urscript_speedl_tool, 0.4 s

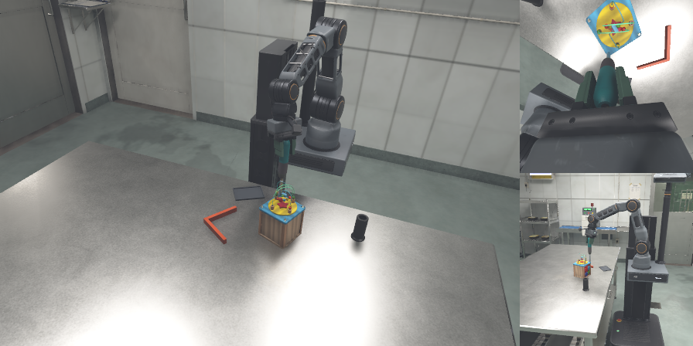R 108 584 1040, 9 98 -19, -89 -1 -46, 30. Base. Camera 872, 3 54 84, 100 -5 0

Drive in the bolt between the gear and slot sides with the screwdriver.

speedl(in_tool([0.000, 0.000, 0.000, 0.00, 0.00, 0.00]), a=5)
rq_move(255)
set_base([0.000, 0.000, 0.000])
